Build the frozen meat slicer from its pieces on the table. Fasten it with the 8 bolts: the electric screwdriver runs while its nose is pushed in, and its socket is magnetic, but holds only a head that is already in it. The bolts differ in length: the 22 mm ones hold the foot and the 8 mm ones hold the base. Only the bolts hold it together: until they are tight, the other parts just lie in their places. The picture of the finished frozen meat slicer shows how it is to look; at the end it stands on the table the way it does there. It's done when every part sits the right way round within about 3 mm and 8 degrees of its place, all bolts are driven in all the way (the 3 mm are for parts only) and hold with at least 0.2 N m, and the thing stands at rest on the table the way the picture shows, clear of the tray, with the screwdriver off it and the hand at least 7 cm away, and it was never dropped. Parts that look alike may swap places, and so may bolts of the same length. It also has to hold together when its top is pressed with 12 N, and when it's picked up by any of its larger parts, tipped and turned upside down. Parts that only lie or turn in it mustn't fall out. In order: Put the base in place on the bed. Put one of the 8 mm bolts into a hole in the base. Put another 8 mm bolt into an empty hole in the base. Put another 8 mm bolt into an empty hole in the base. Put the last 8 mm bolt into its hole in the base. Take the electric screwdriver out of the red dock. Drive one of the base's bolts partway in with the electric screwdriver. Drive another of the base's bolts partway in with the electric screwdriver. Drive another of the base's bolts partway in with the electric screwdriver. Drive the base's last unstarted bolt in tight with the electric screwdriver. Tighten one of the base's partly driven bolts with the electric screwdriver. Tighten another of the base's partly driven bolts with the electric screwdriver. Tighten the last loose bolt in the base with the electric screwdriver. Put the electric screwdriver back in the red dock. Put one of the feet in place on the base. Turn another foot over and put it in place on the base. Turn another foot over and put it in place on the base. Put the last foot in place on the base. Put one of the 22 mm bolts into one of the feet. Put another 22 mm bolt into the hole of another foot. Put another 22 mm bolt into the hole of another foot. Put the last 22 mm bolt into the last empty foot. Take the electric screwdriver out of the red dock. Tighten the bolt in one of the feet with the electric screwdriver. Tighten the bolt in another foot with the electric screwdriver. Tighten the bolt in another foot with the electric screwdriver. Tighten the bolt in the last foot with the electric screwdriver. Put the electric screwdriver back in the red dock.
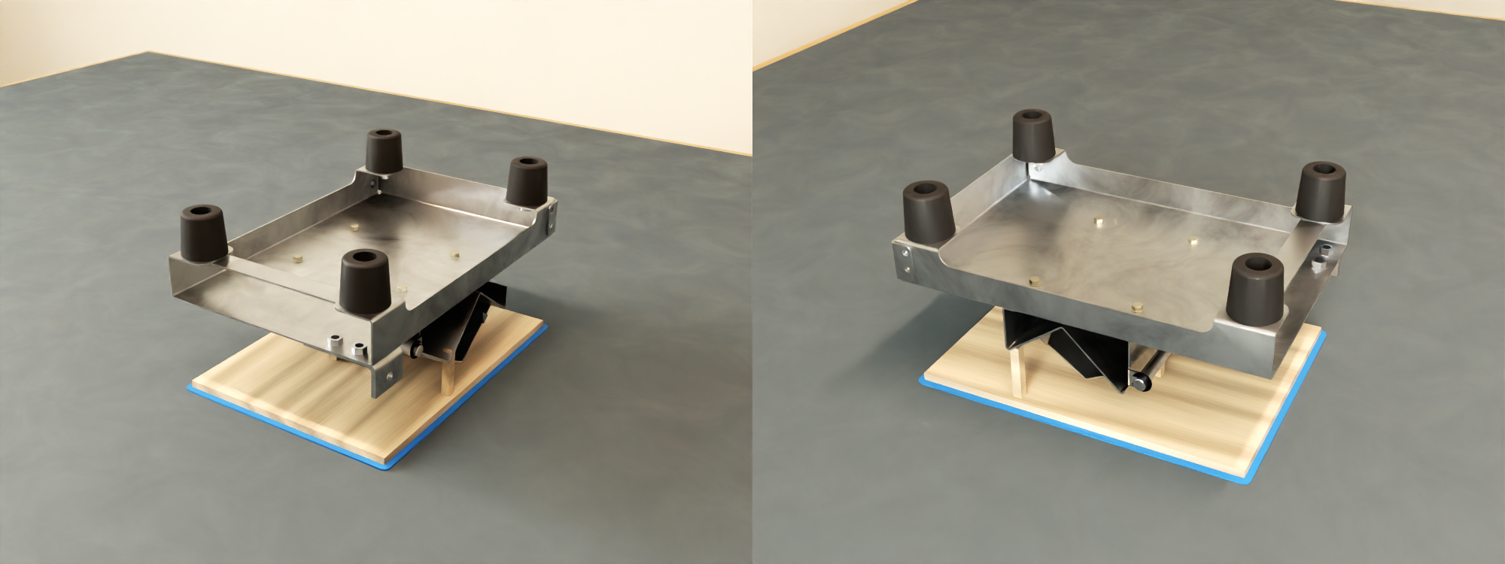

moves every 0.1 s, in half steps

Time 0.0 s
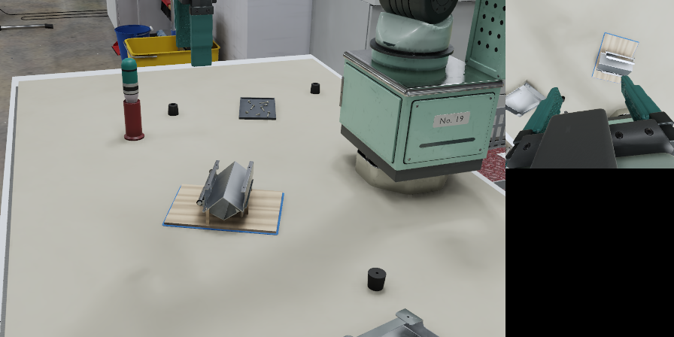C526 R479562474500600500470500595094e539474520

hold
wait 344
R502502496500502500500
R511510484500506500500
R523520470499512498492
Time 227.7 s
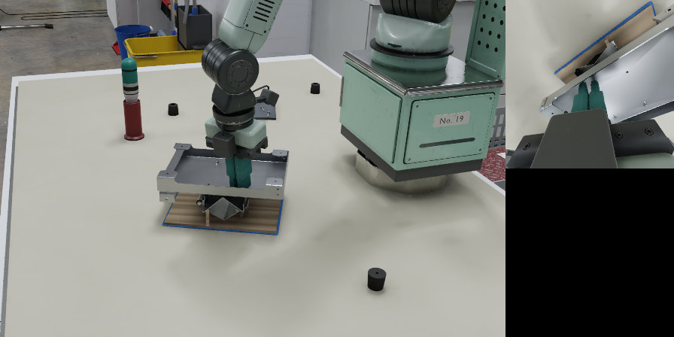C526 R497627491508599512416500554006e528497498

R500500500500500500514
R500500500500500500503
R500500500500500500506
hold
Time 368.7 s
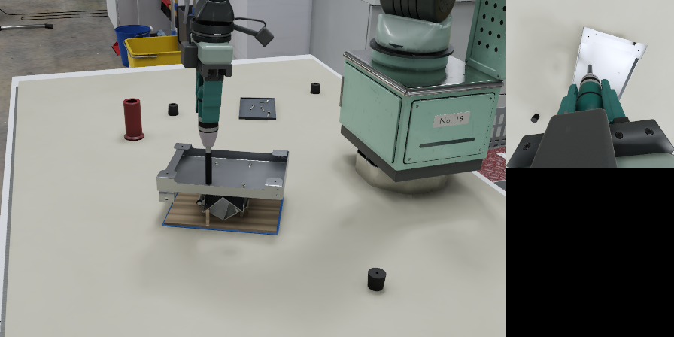C526 R482595496493600498470500595035e541478510

hold
hold
hold
hold
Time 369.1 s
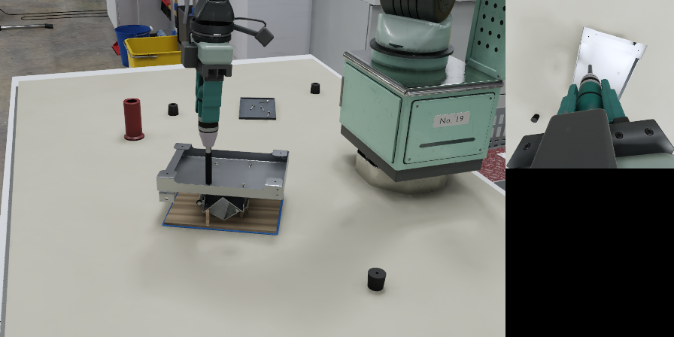C526 R482595496493600498470500595035e541478510

hold
hold
hold
hold
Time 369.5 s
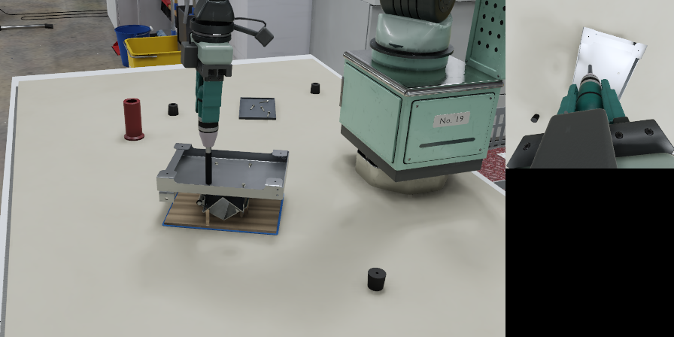C526 R482595496493600498470500595035e541478510

hold
hold
hold
hold
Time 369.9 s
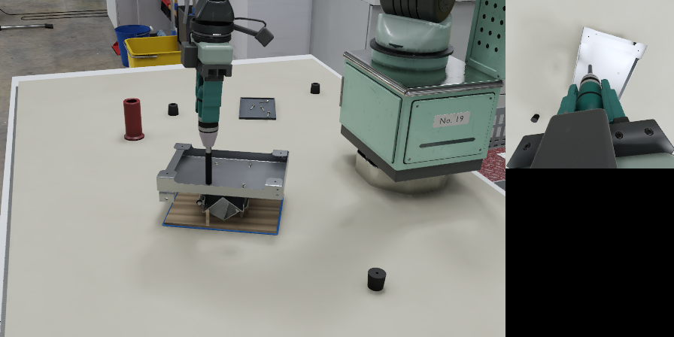C526 R482595496493600498470500595035e541478510

hold
hold
R501500502
R501494502
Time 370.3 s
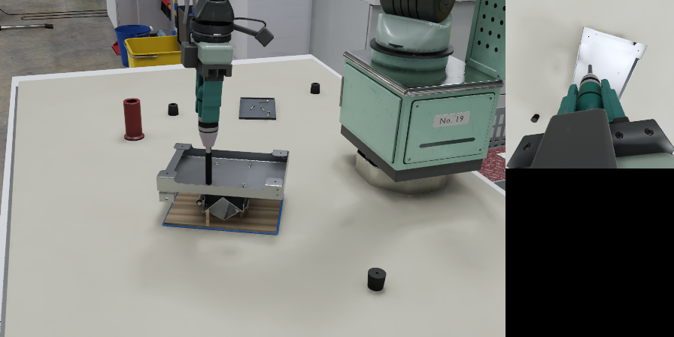C526 R482595496493600498470500595035e541478510

R506484501
R513472498502496499500
R524464495500492500500
R538464494500488500500
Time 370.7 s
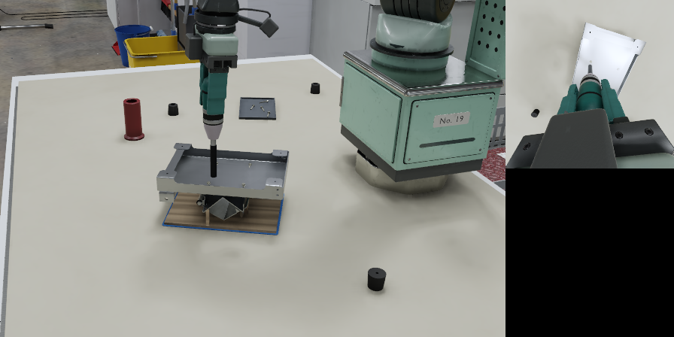C526 R485590495494600498467500595035e545475512

R550466493500484500500
R550470493500484500500
R542474493500486500500
R534478495500488500500
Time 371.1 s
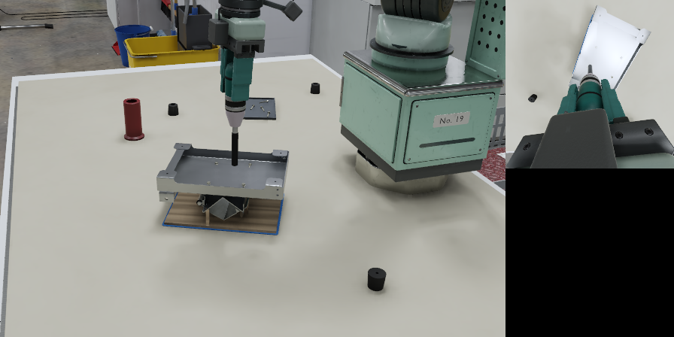C526 R495584494494600497457500590035e553469517

R523486498
R510494500500496500500
hold
R500498500
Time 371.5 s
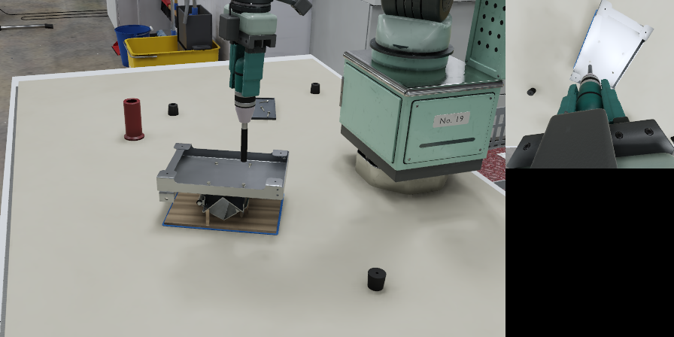C526 R498582493494600497454500589035e555468519

hold
hold
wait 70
R499512498
R500526497
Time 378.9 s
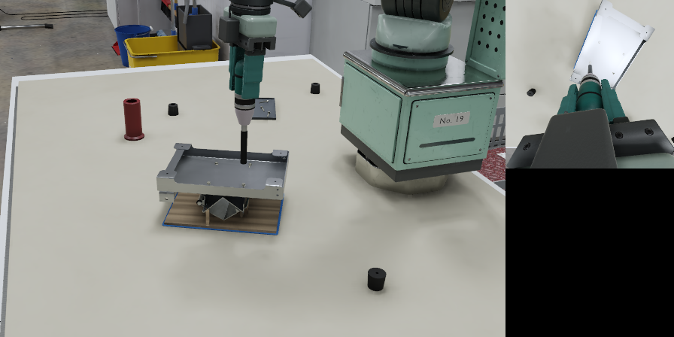C526 R498584493494600497454500589035e555468518

R502536499
R501538502
R501532502
R501524502
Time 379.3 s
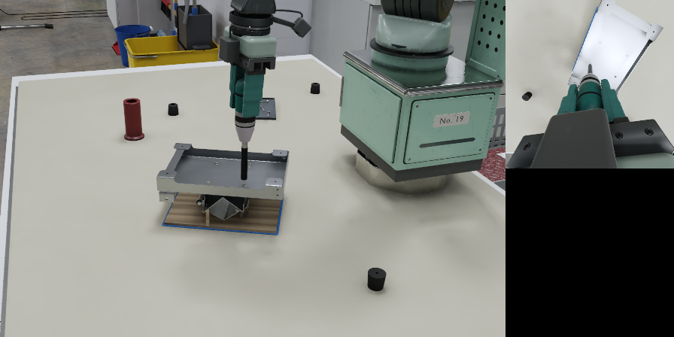C526 R498592493494600497454500589035e551471515

R500512500
hold
hold
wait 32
R500502500
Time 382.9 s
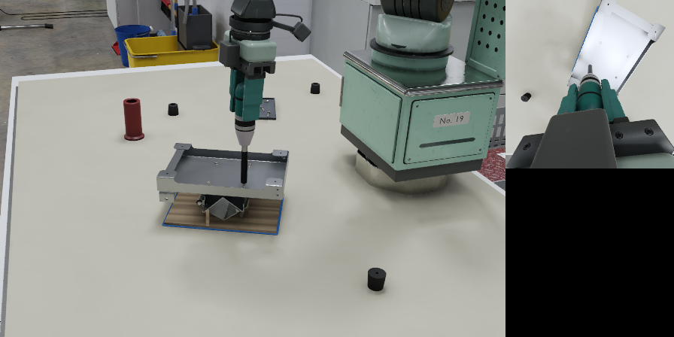C526 R498593493494600497454500589035e550472514

R501506502
R501508502
R501508502
hold
